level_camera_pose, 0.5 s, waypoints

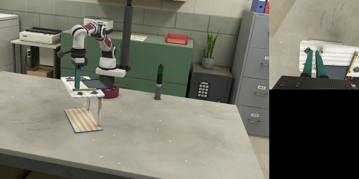R -229 443 1305, 0 100 0, -43 0 90, 9. Camera 669, 3 32 95, 100 -9 0
R443611576500600500457500590009

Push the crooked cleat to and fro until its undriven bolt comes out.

R444611576500600500458499591069
